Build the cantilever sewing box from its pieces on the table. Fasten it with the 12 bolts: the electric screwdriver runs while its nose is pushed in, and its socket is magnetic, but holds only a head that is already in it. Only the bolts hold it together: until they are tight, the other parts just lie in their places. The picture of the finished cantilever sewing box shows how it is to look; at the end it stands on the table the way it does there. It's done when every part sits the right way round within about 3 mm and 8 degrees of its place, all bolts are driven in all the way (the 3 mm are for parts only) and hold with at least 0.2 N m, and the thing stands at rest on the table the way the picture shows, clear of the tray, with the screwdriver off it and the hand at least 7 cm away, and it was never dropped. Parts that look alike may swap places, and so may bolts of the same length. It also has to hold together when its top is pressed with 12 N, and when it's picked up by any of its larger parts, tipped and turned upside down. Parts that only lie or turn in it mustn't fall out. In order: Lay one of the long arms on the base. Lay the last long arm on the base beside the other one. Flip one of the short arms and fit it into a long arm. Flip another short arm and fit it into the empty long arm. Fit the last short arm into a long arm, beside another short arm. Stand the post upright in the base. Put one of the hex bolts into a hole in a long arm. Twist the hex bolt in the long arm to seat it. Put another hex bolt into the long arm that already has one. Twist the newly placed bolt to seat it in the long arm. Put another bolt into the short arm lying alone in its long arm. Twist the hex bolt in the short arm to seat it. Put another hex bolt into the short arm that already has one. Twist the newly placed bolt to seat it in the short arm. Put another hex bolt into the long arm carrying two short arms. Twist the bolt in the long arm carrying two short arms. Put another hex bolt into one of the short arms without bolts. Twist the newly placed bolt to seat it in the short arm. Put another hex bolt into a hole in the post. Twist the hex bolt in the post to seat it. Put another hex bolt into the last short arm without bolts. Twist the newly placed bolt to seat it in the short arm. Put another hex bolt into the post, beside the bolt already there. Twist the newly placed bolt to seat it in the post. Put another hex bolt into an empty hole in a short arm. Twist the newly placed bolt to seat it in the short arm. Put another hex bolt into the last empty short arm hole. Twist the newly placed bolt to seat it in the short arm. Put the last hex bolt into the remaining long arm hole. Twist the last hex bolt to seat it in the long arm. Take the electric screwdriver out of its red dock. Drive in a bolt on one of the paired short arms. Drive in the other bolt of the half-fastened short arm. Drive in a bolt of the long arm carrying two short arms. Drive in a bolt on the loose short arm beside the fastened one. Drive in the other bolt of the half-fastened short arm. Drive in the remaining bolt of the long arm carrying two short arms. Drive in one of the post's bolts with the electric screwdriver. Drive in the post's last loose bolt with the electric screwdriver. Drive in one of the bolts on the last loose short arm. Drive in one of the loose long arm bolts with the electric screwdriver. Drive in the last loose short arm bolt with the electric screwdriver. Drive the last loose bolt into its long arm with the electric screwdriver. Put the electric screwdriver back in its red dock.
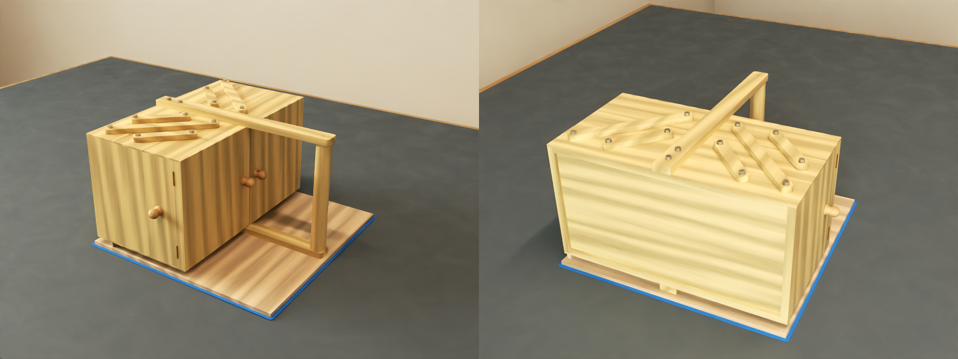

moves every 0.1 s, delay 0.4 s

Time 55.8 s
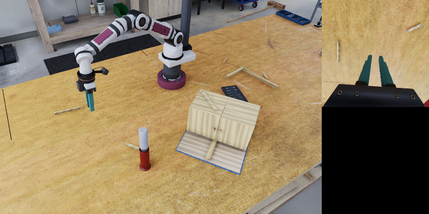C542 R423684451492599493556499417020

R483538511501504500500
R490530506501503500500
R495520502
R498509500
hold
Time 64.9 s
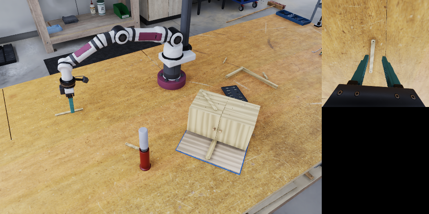C542 R388714483488599496537500407040

hold
hold
hold
hold
hold
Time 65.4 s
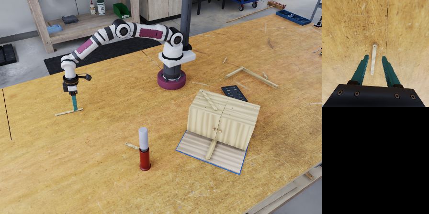C542 R390712485488599496537500407040

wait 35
R500500500500500500487
R498502500
R494504499501500498481
R491507499502501497500
R490510499501501498500
R491511499500500498500
R493510499
R496510500500501500500
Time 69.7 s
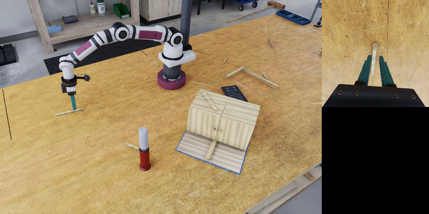C542 R388714485491600497537501407021

R498509500
R499506500
hold
R500501499
hold
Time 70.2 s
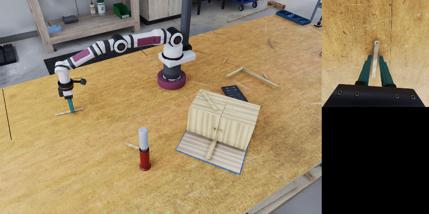C542 R385719485494600498536500407021

R500500500
R500500500500500500478
hold
hold
hold
hold
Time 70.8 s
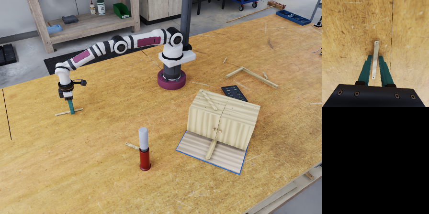C542 R385720485493600498536501407021

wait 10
R500494500
R500483500
R504471498
R510462496500499500500
R520458494501499499500
R529459491501501497500
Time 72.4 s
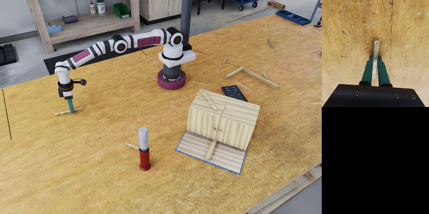C542 R385718484493600498535501407011

R536463488502502497500
R541468485502503496500
R544473483502504496500
R546476483503504496500
R548479484503504496500
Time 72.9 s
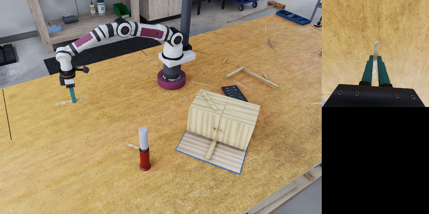C542 R395697481494600498535501406011

R549481485503503496500
R550484485503503496500
R551486485503502497500
R551488485503501498500
R551490485503500498500
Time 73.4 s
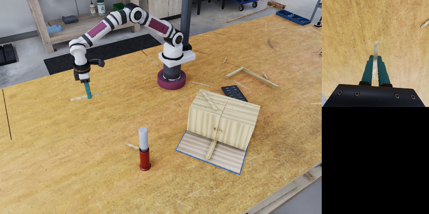C542 R419684472498600503529503404011

R552491486503500498500
R553492487503500499500
R553493487503499499500
R552493488502498499500
R552494489502498499500
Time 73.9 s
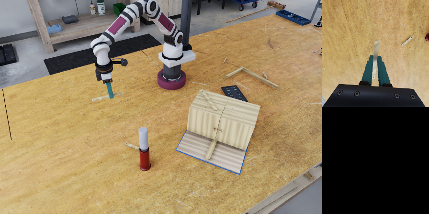C542 R447677464501600508527508404011

R552494489502498500500
R552495490501497500500
R553495490500497500500
R553496490500497501500
R554497491500497501500
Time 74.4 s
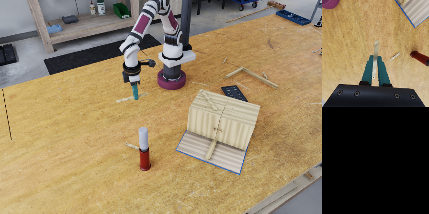C542 R475673458500599513529513405011

R553498492500497501500
R552498492500497501500
R552499492499497500500
R554499493498497500500
R554500494498498500500
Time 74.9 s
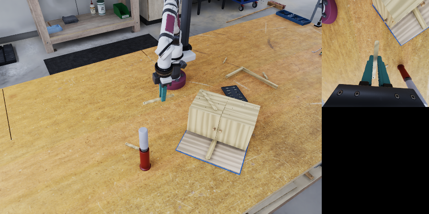C542 R504671453495599514534514407011

R554500494498499500500
R554501494497499500500
R554502495496499500500
R553502496496500499500
R553503497496501499500
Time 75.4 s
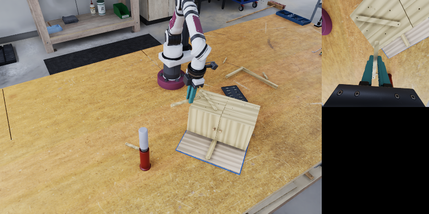C542 R533670450492599511539514409011

R554504497496502499500
R555505498495503498500
R553507498495503497500
R552509499496502497500
R545511499497501498500
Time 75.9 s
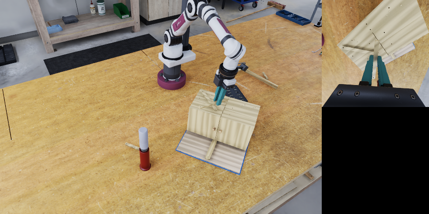C542 R562671448490599505538509408011

R533512499498500498500
R520512500
R509511500499500499500
R503508499
hold
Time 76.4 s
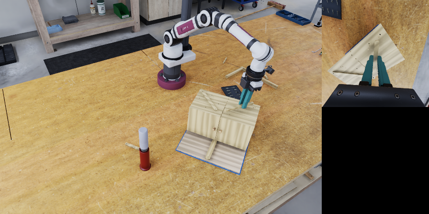C542 R588675448492600499535502406011

hold
hold
hold
hold
hold
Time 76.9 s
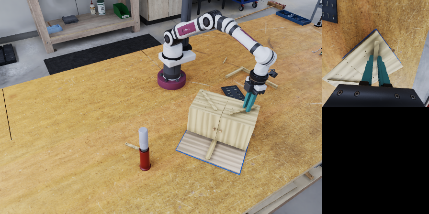C542 R592679448494600498535501406011

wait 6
R500501500
hold
R500501500
R500501500
R500502500
hold
R500501500
R500501500
R500501500
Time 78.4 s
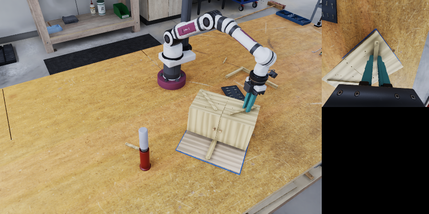C542 R592680448494600498535501406011

R500501500
R500501500500500500514
R500501500500500500507
hold
hold
hold
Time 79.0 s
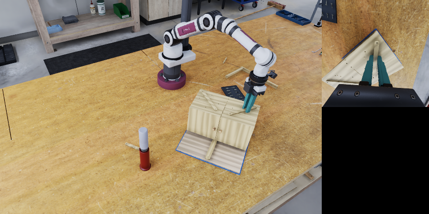C542 R592680448493600498535501406011

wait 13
R501497500
R502492500
R508492503500500498500
R514496505501500497500
R515499506501500497500
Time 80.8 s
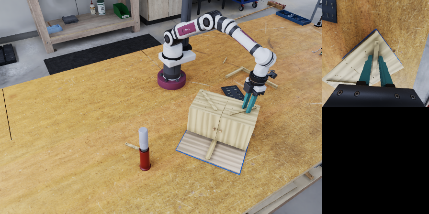C542 R592680448493600498535501406019

R513500505501500497488
R508500502
hold
R500501500
R500502500
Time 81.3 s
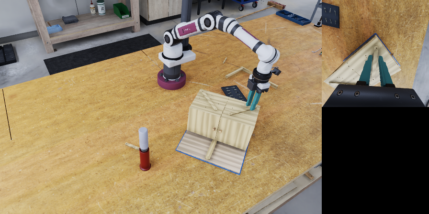C542 R597678450497600499535501406018

R500503500
R500503500
R500503500
R500503500
R500504500
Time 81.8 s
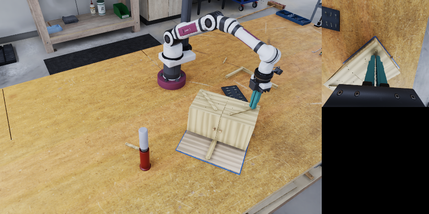C542 R599678450498600500535500406003

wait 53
R500503500
R501495501
R502487504500499500500
R509487516501495500500
R516493530501491501506
R521500539502488502500
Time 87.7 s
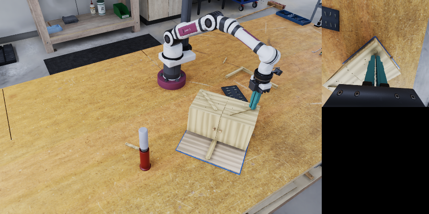C542 R599679450498600500535501406003

R524505544503485502515
R525507546503484502500
R525509546502485502505
R525510545502485502500
R524511545502485502505
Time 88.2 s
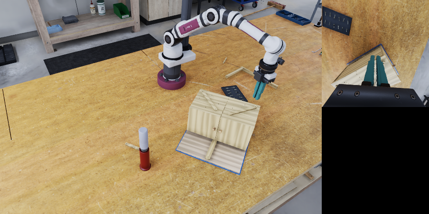C542 R607675464496600501549503413012

R524512545502484501500
R524512544502484500506
R524513545502485500500
R524513545502485500500
R525513544501485499500
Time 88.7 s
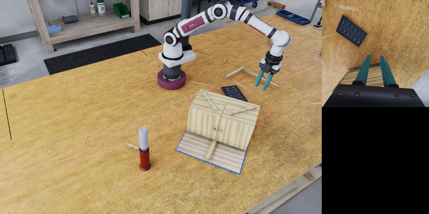C542 R620681490491600502572508431028

R526515544501485499500
R525515544501486498500
R524515544500486498500
R524515544500486497500
R525516544501486496500
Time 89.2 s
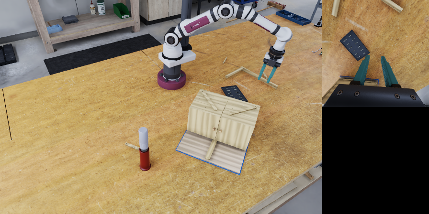C542 R634688514490600501589509455034

R525517544501486496500
R524517543501487495500
R524518543501487494500
R525519543500487494500
R524521540500489494500
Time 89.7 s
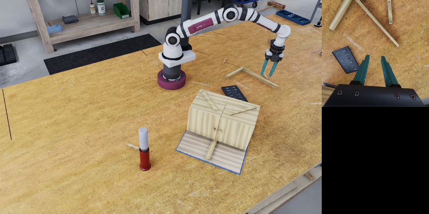C542 R647697539494600498598506481034

R521522536501490495500
R515520526501493496500
R510516515501497497500
R506510507501499498500
hold
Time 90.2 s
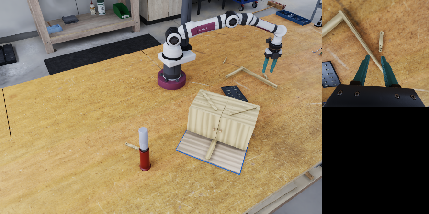C542 R658706560502600497600498502034

hold
hold
hold
hold
hold
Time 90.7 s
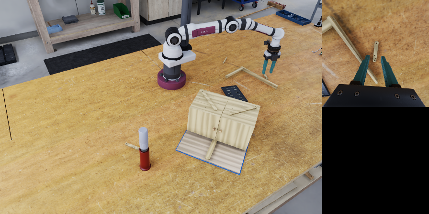C542 R662713568506600499599494509034

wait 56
R500501499500500500488
R501505494
R501510488500501500500
R501513488500502500500
R501513491
R501510495
R500508499
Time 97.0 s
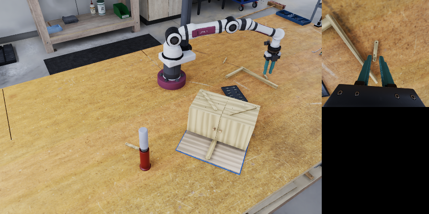C542 R663714567506600499599494509022

R500505500
hold
hold
R501501500500500500487
hold
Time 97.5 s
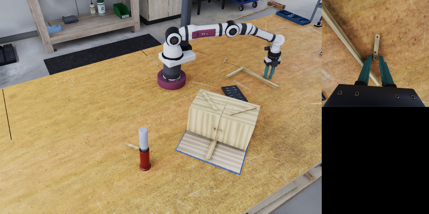C542 R663720563506600499600494507022

R500501501
R500501501500500499500
hold
hold
hold
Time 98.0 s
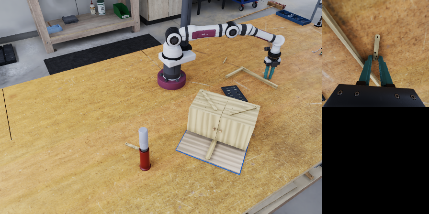C542 R663720563506600499600494507019

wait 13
R500500500
R500492500
R500481500
R499469498500500499500
R498460496500501498500
R496454492499501498500
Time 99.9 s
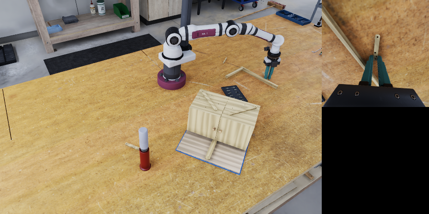C542 R663720563506600499600494507012

R493450487499502497500
R490451481498502497500
R488453477497502498500
R486456472496503498500
R484459468494503498500
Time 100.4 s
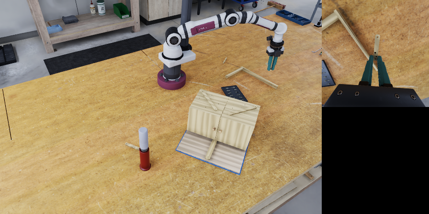C542 R662700560510599498599490506012

R482462465493503498500
R480465462493504499500
R478468459492505499500
R477471457491505499500
R477475456491505500500
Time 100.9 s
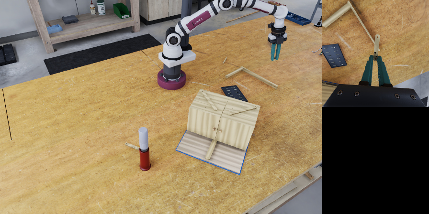C542 R655677548516598492599484503012

R476477455491506501500
R475480454491506501500
R475483453491507501500
R475486452491507501500
R474487451491507502500
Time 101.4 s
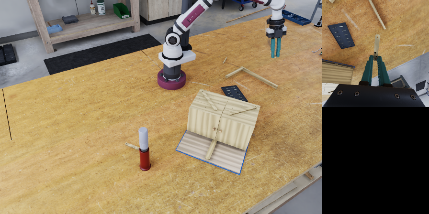C542 R644660526518596477598480497012

R474489450491508502500
R473491450491508502500
R473493450491508503500
R474495449491508504500
R474496449491508504500
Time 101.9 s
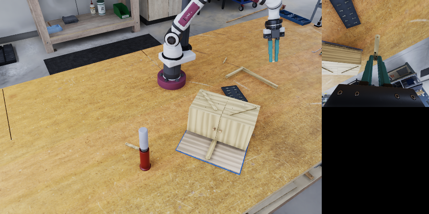C542 R630651500514591461597480489012

R473497450492508504500
R473499450492508504500
R474501449492508505500
R475503449492507505500
R475505449492507505500
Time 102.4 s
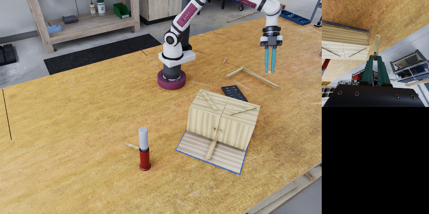C542 R614648470502584445596483476012

R475508451492506506500
R474510452492506506500
R474513452492505507500
R475516453493504507500
R476520455494504507500
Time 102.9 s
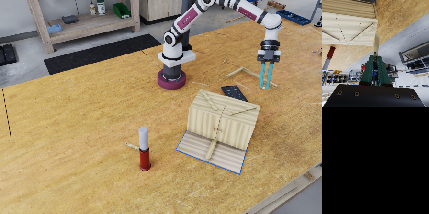C542 R602649446488577437593486466012

R477525458494504507500
R484532470498503506500
R492536486503501504500
R500526504508500500500
R508510518513500495500
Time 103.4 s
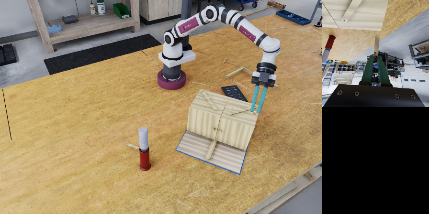C542 R587659418472566430591495458012

R512502524516500493500
R512500524517500492500
R511501523517500491500
R511501522517500491500
R511503521517500492500
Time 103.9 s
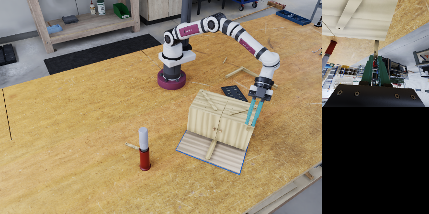C542 R586671416469572438590501456012

R510506520517500492500
R508508518517500492500
R507511517517500492500
R506513514516500492500
R505513510513500493500
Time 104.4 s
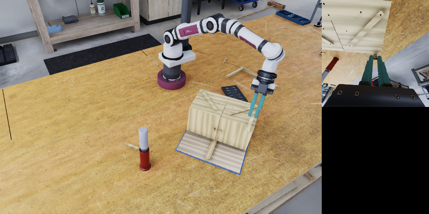C542 R592671429483593467590501457012

R503513506510500495500
R502512503507500497500
R500508501504500498500
hold
R500502500
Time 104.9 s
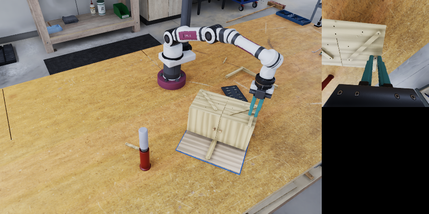C542 R596678437496600494590500457012

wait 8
R500502500500500500508
hold
hold
hold
hold
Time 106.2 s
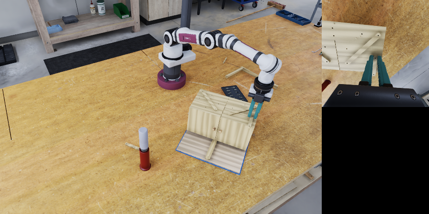C542 R596680437499600499590500457012

R499497498
R499496496
R499497497
hold
hold
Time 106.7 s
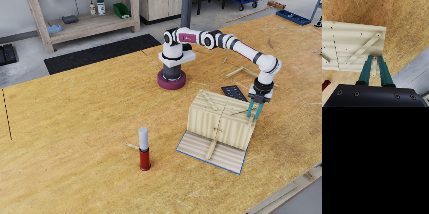C542 R596681437499600499590500457020

hold
hold
R500500500500500500480
hold
hold
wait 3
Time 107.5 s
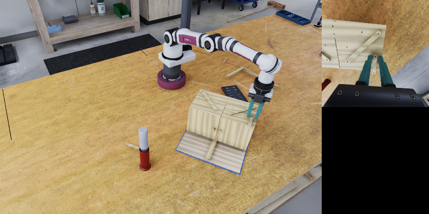C542 R596679436499600499590500457020

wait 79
R500500500500500500514
R500500500500500500508
hold
hold
hold
R500501500
